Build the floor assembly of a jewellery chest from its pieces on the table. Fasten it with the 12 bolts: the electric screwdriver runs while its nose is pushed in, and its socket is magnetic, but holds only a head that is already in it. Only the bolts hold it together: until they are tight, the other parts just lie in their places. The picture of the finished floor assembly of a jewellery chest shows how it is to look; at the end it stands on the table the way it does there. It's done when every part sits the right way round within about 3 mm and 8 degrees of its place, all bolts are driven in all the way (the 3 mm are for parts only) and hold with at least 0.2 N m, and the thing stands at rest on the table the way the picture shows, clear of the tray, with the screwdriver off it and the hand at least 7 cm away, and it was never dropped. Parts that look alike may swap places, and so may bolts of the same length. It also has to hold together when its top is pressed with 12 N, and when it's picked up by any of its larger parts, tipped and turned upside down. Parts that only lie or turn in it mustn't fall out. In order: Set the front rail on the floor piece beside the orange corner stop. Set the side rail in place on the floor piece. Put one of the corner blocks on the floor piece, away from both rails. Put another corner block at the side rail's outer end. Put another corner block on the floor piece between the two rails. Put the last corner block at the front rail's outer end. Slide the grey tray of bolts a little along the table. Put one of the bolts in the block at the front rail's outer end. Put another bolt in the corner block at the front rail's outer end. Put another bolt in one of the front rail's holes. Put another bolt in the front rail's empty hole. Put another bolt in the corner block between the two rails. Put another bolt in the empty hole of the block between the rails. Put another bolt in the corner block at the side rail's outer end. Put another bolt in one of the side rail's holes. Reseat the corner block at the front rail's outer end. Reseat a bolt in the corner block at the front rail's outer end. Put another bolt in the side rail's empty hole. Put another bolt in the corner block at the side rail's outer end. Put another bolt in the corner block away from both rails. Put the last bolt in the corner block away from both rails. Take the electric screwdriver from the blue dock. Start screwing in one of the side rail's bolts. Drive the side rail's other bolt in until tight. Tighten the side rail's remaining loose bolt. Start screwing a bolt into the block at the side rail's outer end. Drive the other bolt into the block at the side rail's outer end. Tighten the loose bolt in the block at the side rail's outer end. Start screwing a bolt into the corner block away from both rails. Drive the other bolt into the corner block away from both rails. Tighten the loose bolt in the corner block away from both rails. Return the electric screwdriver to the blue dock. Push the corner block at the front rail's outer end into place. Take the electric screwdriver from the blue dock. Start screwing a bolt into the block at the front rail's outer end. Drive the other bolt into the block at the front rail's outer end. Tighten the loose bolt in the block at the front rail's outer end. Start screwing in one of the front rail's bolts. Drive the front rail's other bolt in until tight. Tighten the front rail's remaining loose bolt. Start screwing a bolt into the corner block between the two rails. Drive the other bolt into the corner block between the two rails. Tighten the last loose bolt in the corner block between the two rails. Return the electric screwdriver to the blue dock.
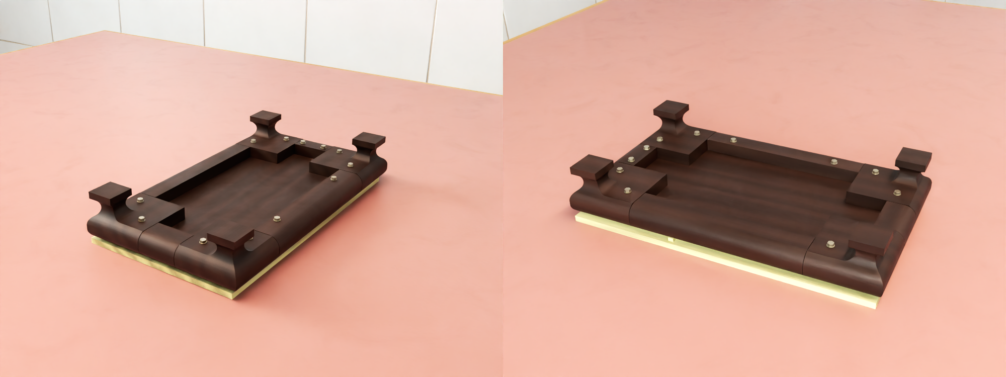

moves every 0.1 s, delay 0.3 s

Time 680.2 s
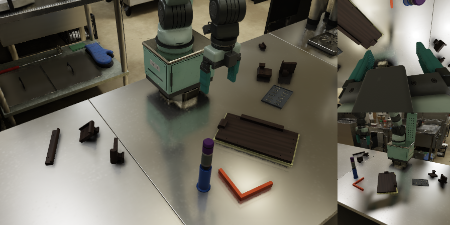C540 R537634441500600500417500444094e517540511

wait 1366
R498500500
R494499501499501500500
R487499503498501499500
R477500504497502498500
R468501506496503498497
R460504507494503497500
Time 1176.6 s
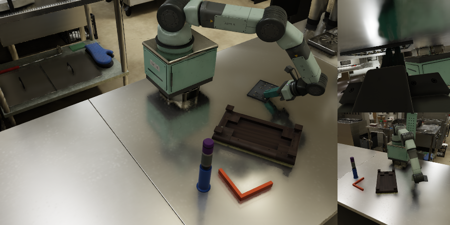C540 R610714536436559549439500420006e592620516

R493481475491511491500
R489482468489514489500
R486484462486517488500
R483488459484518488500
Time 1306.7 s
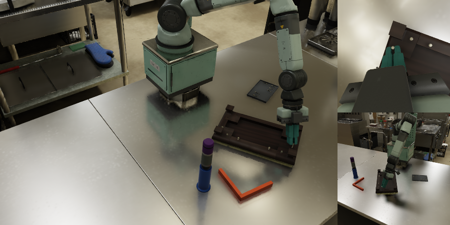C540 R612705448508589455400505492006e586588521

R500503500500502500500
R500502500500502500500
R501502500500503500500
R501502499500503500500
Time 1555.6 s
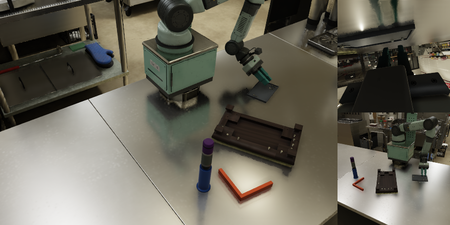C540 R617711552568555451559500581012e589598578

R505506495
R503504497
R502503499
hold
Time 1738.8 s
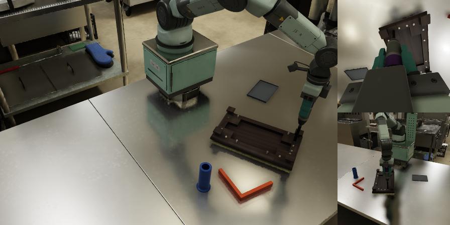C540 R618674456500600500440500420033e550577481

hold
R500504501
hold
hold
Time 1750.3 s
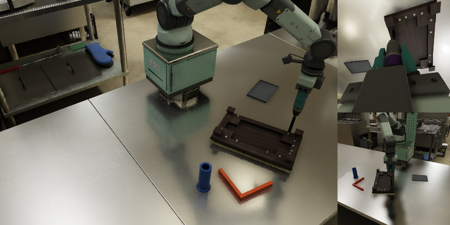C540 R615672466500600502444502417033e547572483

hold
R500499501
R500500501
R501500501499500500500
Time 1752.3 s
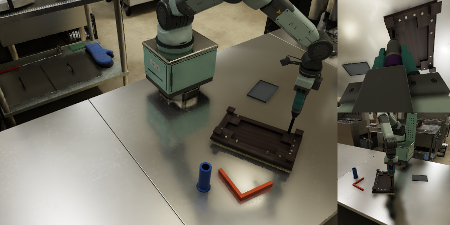C540 R615674467500600500444500417033e548572484

R500504500
hold
hold
R499504501
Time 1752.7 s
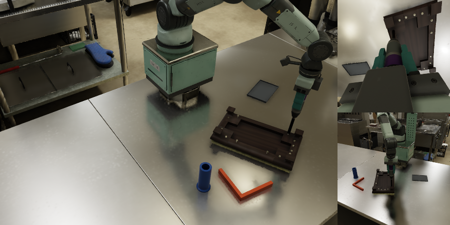C540 R615674467500600500444500417033e548572484

hold
hold
hold
hold
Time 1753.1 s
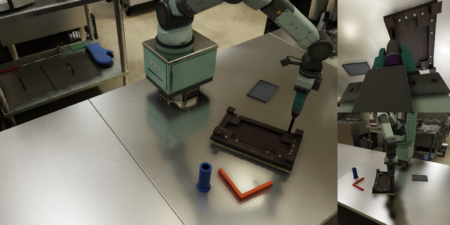C540 R615674467500600500444500417033e548572484

hold
R500504500
hold
R499505500
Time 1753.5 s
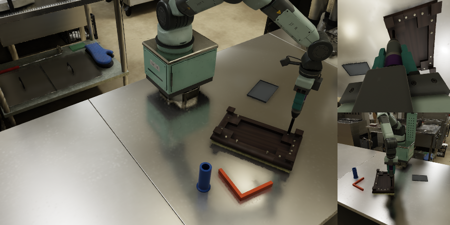C540 R615674467500600500444500417033e548572484

hold
hold
hold
hold
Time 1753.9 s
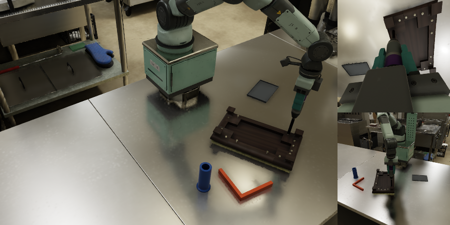C540 R615675467500600500444500417033e548572484

hold
hold
R499504501
hold
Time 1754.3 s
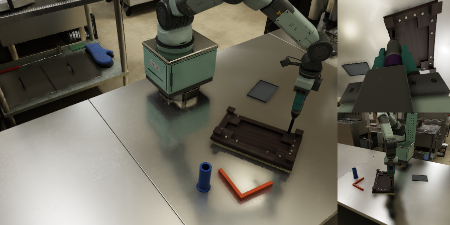C540 R615675467500600500444500417033e548572484

hold
R499504500
hold
hold
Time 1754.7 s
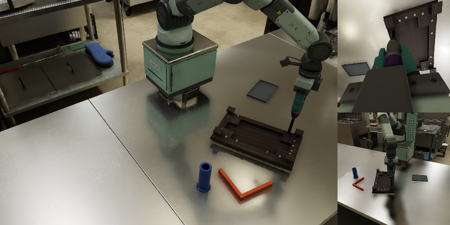C540 R615675467500600499444500417033e548572484

R500504501
hold
hold
R499504500
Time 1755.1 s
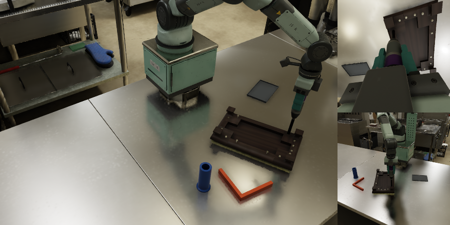C540 R615675467500600500444500417033e548572484

hold
hold
hold
hold
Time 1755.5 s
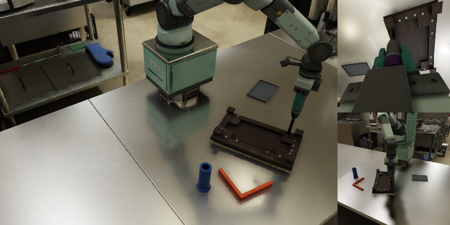C540 R615675467500600500444500417033e548573484

hold
R500504500
hold
R499504501
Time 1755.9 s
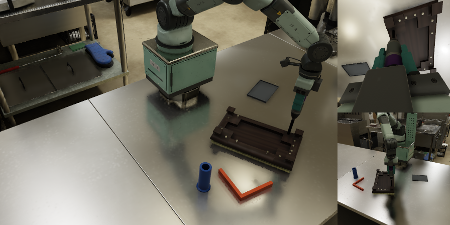C540 R615675467500600500444500417033e548573484

hold
R499504500
hold
hold
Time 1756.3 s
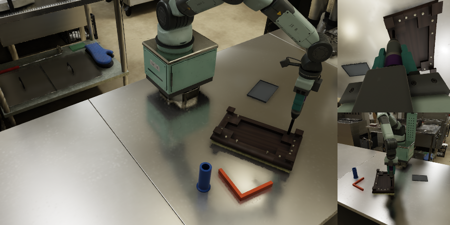C540 R615675467500600499444499417033e549573484

hold
hold
hold
hold
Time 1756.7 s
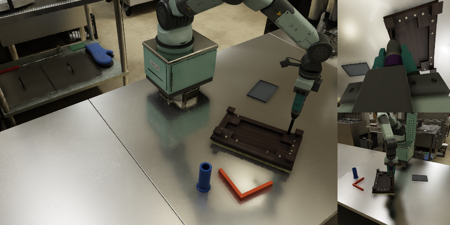C540 R615676467500600500444500417033e548573483

R499504501
hold
hold
R499504500
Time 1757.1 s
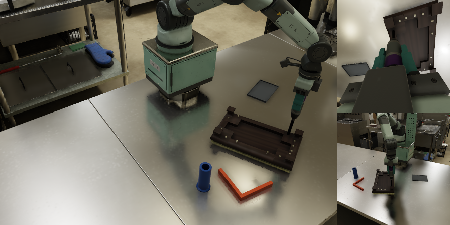C540 R615676467500600500444500417033e548573483

hold
hold
hold
hold
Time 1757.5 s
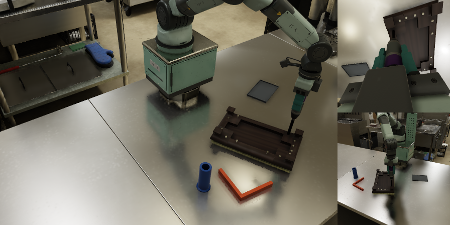C540 R615676467500600500444500417033e548573483

hold
hold
hold
R499501501500497500500
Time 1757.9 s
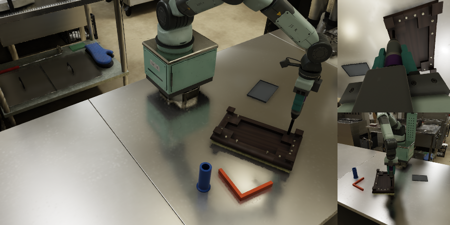C540 R615676467500600500444500417033e548573483

R499497500500496500500
R500490500
R501488499
R501489500
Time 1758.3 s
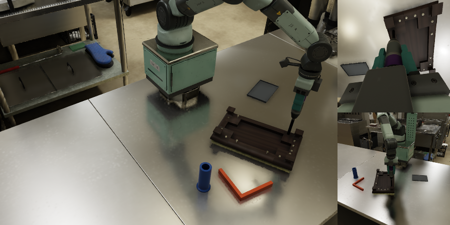C540 R615675467500600499447500415033e548572484

hold
hold
hold
hold
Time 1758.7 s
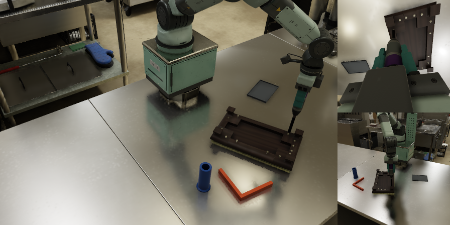C540 R615672467500600500447500415033e547571484

R500497498
R501492496
R503489489501499500500
R506489479
R507492475502500501500
R506497480
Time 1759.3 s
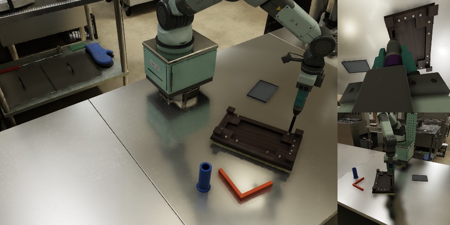C540 R616668463500600500448500415033e547571484

R504500487
R502500494
hold
hold
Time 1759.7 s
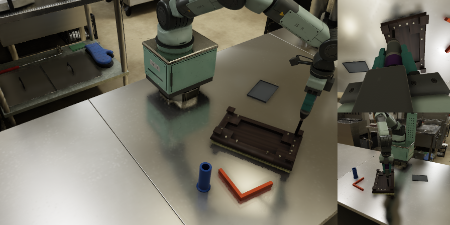C540 R618667456499600502448501415033e549576481

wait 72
R500500500
R500502500
R500504500
R499507500
R499508501
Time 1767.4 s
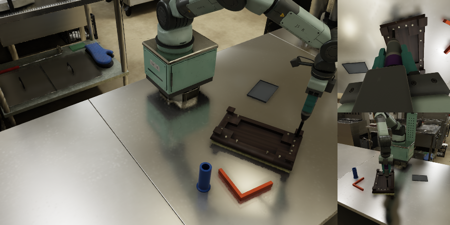C540 R618668455499600502448501415033e549577481

R500507501
R500505500e498505496
R500504500
hold
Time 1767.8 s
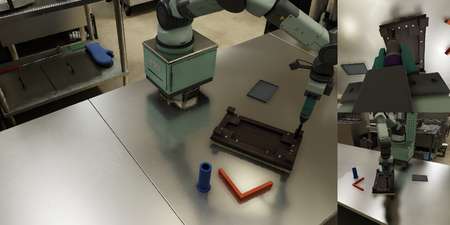C540 R618671456499600502448501415033e550578480

R500500501500500499500
hold
R500500501499500500500
hold
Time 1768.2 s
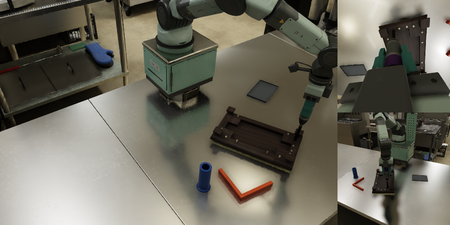C540 R618673456500600502448501415033e549579479

R500499501
R500499501
R500500501
R500501501499500500500
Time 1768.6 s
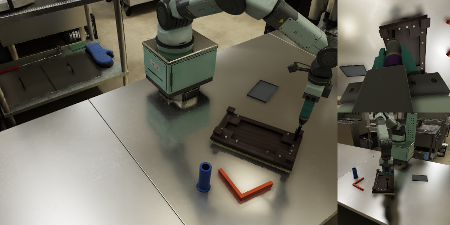C540 R618673456500600501448501415033e549579479

hold
R499502501
R499503500
R500504500
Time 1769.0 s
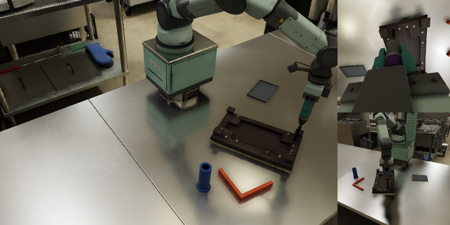C540 R618673456500600500448500415033e549578480

R499505500
R499506501
hold
R499505501500500500500
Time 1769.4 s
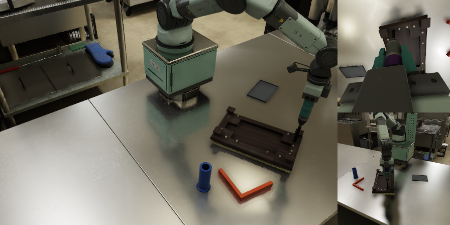C540 R618674456500600500448500415033e549579480

hold
hold
hold
hold
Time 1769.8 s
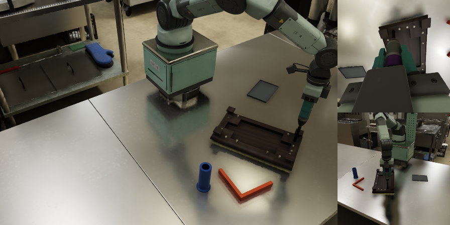C540 R618675457500600499448500415033e549578480

hold
hold
hold
hold
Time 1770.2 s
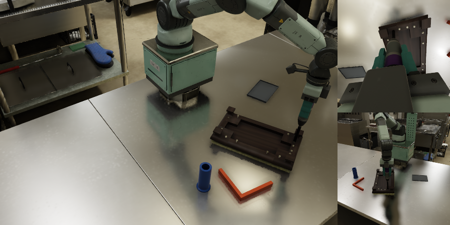C540 R618675457500600499448500415033e549578480

hold
hold
R500503500
hold
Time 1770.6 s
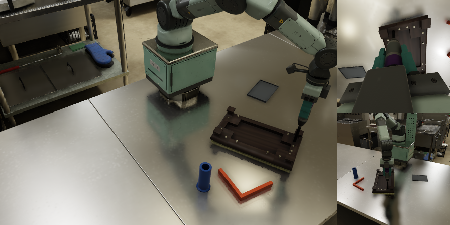C540 R618675457500600499448500415033e549578480

hold
hold
R499504500
hold
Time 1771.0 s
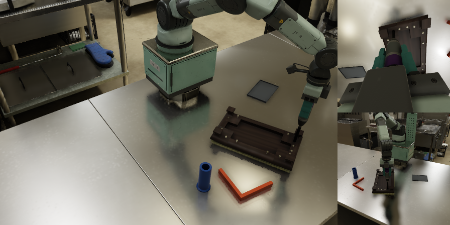C540 R618675456500600500448500415033e549579480

R499505501
hold
hold
hold
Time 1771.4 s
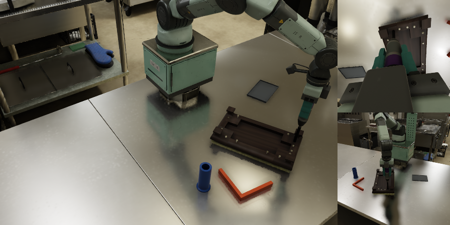C540 R618675456500600500448500415033e549579480

hold
hold
hold
hold
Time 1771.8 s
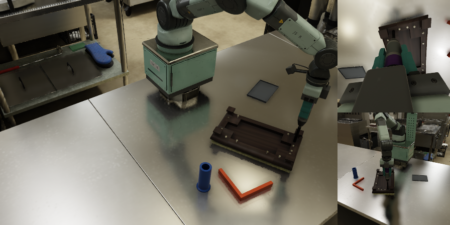C540 R618675457500600499448500415033e549579480

R500504500
hold
hold
hold
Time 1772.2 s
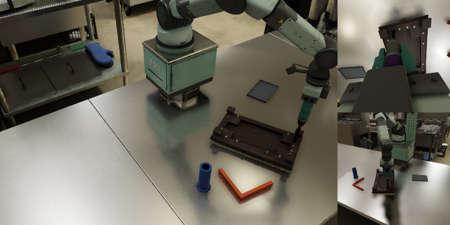C540 R618675457500600499448500415033e549579480

hold
hold
R499504501
hold
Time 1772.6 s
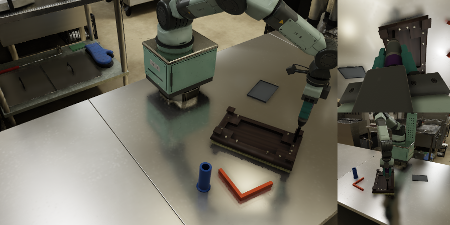C540 R618675456500600500448500415033e549579480

hold
hold
hold
R499505500
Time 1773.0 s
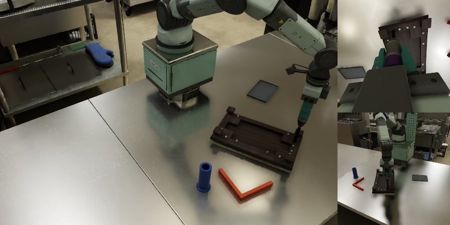C540 R618676457500600499448500415033e549579480

hold
hold
hold
hold
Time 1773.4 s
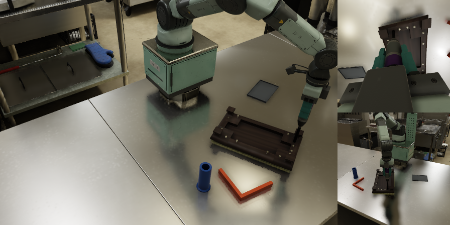C540 R618676456500600500448500415033e549579480

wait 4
R500502500500498500500
R500498500500496500500
R500491500
R500487500500498500500
R501488500
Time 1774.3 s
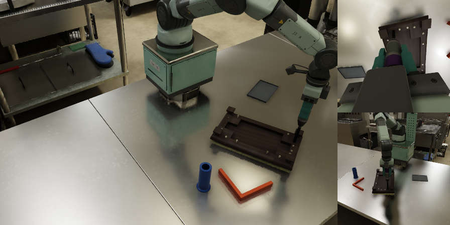C540 R618675456500600500451500413033e549579480

hold
hold
hold
hold
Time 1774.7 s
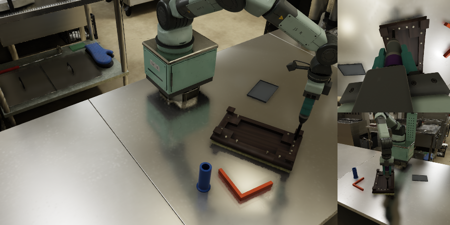C540 R618672456500600500451500413033e548577480

R499498500
R496496503
R491493507
R482491513501500500500
R475490519
R470491523
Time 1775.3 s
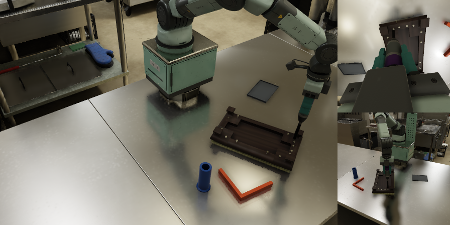C540 R615670459500600500452500412033e547575481

R467493524
R467497523501501501500
R468499524e480481510
R468499524
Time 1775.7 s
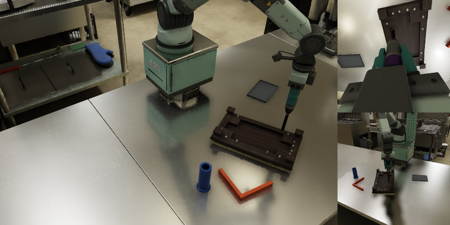C540 R603667467500600500452500412033e538563485

R467498524
R467499524
R467499524501500500500
R469500524
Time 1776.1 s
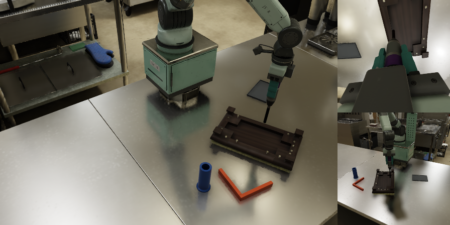C540 R587667479500600501451501413033e529555491

R471501522
R477501517501500501500
R485500511
R493499505
